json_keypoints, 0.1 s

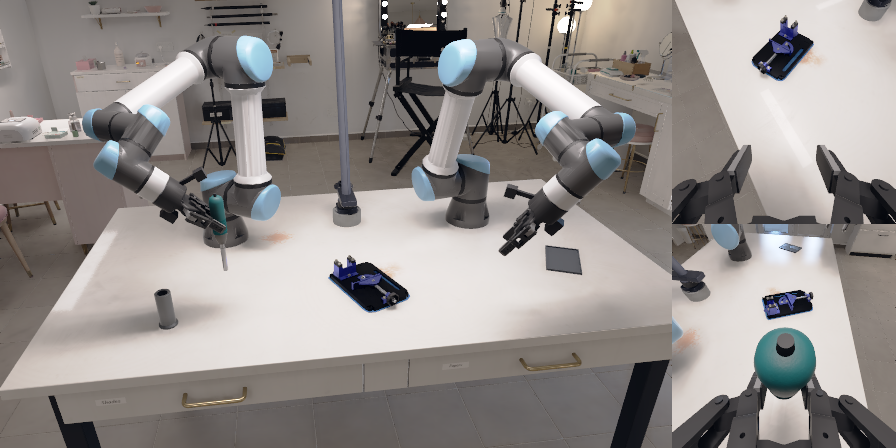R 473 -386 253, -10 74 -67, 99 14 1, 35. L 608 307 209, -29 -50 -82, -86 50 0, 70. Camera 1625 -211 785, -89 9 -44, 12 99 -3
{"right": {"points": [485.3, -474.9, 333.6, 446.1, -390.3, 253.2, 500.5, -382.4, 253.8]}, "left": {"points": [642.3, 367.0, 307.0, 569.1, 329.9, 208.7, 646.8, 284.7, 208.9]}}

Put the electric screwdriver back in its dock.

{"right": {"points": [497.5, -522.3, 335.4, 466.5, -435.5, 255.2, 511.3, -431.1, 255.5]}, "left": {"points": [642.5, 367.0, 307.0, 569.1, 329.9, 208.7, 646.8, 284.7, 208.9]}}
